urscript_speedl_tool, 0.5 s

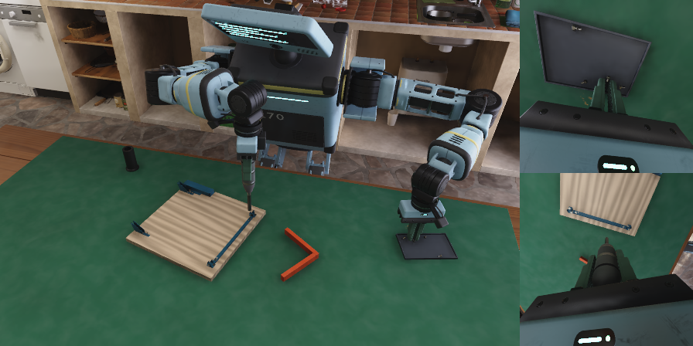R -40 635 846, -3 100 0, 2 0 100, 35. L 439 874 840, 0 100 0, -100 0 0, 7. Base. Camera 889, -1 60 80, 100 1 0

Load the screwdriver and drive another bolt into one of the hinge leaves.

speedl(in_tool([0.000, 0.000, 0.000, 0.00, 0.00, 0.00]), a=5) # right
rq_move(197) # right
speedl(in_tool([0.001, 0.000, 0.002, 0.00, 0.00, 0.00]), a=5) # left
rq_move(254) # left
set_base([0.000, 0.000, 0.000])
